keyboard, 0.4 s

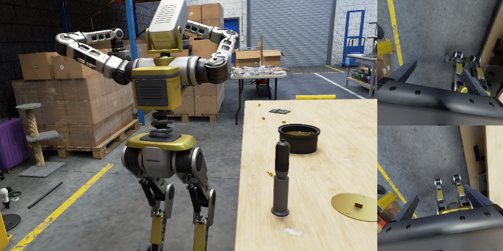R -54 106 1541, 0 100 0, 95 0 -32, 110. L -383 144 1573, 0 100 0, 95 0 -32, 110. Base. Camera 467, -2 28 96, 100 6 0

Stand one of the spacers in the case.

B 128 0 0.1
